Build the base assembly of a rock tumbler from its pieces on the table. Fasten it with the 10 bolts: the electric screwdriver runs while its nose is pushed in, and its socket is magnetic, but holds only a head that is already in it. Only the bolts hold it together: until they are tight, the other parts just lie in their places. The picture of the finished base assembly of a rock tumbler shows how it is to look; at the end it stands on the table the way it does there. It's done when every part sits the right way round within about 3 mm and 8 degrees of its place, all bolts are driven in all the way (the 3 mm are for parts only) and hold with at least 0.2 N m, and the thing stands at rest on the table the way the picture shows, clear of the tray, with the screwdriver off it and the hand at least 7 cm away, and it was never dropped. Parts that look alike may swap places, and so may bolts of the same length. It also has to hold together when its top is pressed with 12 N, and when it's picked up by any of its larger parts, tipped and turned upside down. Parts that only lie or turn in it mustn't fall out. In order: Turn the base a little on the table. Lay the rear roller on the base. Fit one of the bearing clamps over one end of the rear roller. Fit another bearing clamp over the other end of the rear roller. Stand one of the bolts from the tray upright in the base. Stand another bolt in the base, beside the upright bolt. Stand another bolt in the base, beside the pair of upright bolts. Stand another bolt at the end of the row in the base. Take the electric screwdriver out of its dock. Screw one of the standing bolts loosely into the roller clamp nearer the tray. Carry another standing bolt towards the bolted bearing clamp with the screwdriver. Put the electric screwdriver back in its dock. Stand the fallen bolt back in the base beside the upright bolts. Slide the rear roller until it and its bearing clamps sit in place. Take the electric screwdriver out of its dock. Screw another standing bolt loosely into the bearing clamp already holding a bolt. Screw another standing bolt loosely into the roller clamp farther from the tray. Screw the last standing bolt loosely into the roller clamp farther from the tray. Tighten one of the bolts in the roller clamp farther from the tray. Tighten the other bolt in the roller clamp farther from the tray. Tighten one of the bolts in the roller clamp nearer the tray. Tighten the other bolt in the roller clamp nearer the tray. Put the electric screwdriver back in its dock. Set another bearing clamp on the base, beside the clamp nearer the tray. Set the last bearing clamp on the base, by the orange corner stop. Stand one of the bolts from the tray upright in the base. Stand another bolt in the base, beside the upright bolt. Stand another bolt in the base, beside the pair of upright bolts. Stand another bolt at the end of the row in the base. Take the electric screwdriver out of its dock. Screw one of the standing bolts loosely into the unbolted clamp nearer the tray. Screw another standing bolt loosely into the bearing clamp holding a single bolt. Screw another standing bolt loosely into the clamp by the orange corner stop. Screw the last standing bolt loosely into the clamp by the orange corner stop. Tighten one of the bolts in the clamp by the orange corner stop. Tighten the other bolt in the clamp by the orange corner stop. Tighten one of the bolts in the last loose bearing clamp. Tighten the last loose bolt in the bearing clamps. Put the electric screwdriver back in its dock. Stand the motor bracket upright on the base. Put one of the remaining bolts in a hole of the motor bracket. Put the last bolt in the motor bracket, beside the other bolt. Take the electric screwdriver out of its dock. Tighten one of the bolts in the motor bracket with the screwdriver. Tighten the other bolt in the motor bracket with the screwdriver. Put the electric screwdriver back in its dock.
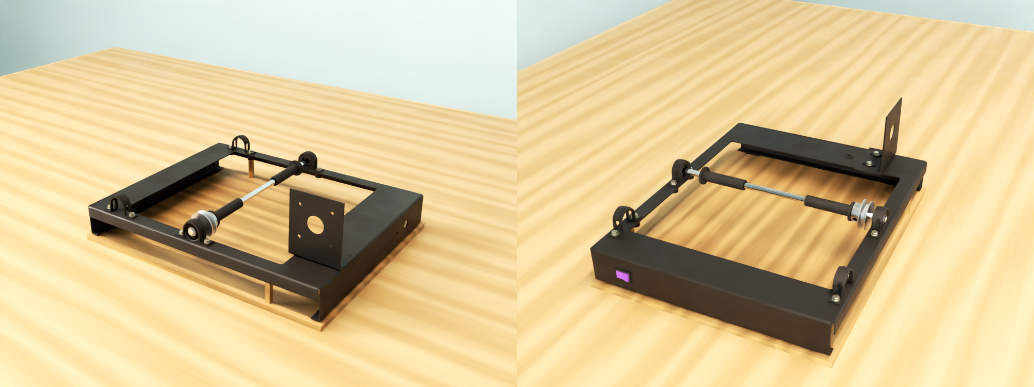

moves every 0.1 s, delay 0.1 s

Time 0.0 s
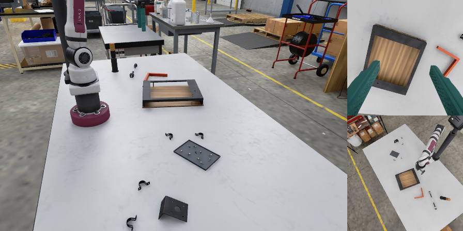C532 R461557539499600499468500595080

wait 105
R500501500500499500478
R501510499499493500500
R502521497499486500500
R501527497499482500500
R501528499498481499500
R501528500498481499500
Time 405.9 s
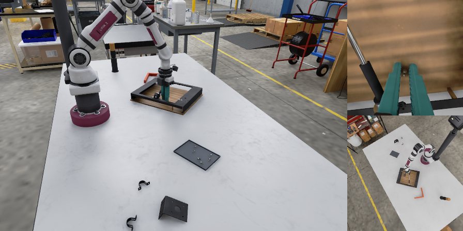C532 R490643514499600500575501433012

R500500500500500500497
R500500500500500500497
hold
hold
hold
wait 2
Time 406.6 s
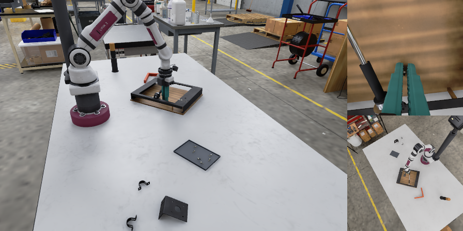C532 R490643514499600500575501433006

hold
hold
hold
hold
hold
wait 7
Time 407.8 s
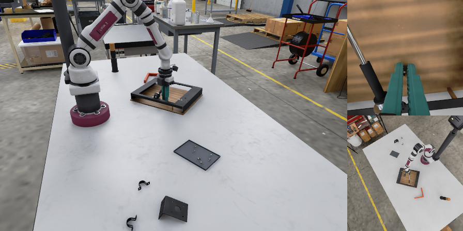C532 R490643514499600500575501433006

hold
hold
hold
hold
hold
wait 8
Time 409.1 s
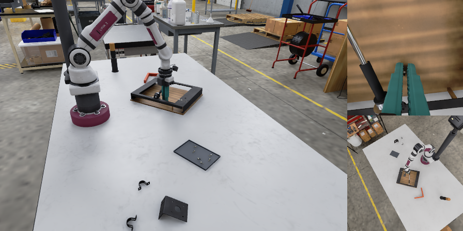C532 R490643514499600500575501433006

hold
hold
hold
hold
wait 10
R500498500
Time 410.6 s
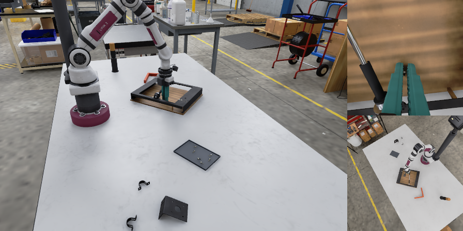C532 R490643514499600500575501433006

R500491500
R500483500500499500500
R501478500500498501500
R502477499501497502500
R505479498502494504500
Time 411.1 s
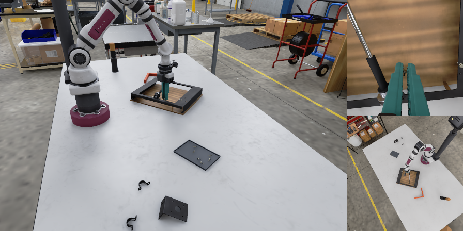C532 R490638514500600500575501434006

R507484497504491506500
R509489496506489508500
R510492495507488509500
R510494495509487508500
R510496495511488507500
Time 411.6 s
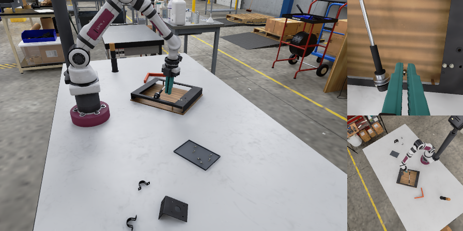C532 R494628512487599508584515448006

R510497495513489506500
R509497495514489505500
R509497495515489504500
R509497496515490503500
R509498496516491501500
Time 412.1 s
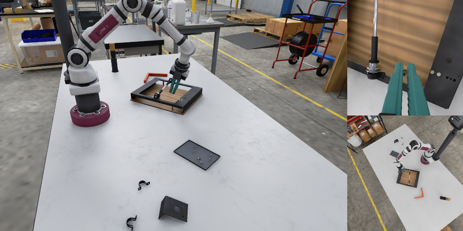C532 R499626509473592527590534473006

R508499496516492500500
R508499496516492500500
R508499495517493499500
R508500495517494498500
R507500496517494497500
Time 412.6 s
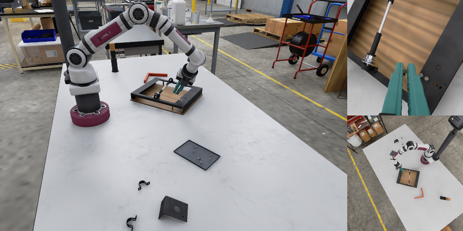C532 R503625507466582546592540496006

R507501497517494496500
R508501496517495496500
R508501496517496495500
R507501497517497494500
R507501496517498493500
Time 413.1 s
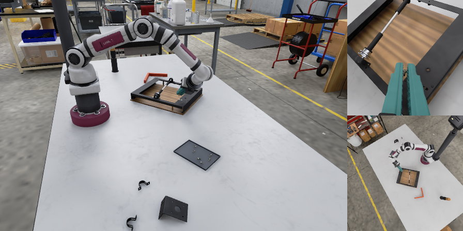C532 R507625505465564568593531519006

R507500496517498493500
R507501496516498493500
R507502497515499493500
R506503498514500493500
R505503499511501493500
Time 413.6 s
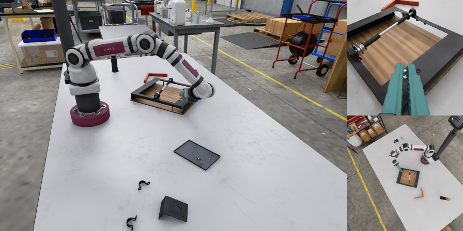C532 R511626503468547582595513529006

R504505499508501495500
R503506499505500497500
R501507500
R500506500
R500504500
